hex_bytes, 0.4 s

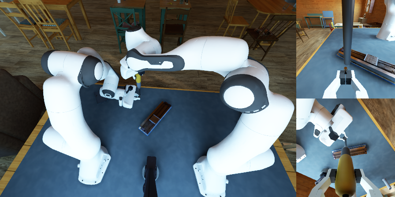R -63 550 577, 0 100 0, 79 0 61, 34. L -73 782 579, 98 15 -9, -9 0 -100, 2. Camera 904, 0 81 59, 100 0 0

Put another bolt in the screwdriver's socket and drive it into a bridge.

8017FF800800800800FFF88D8177EE800800800FEB
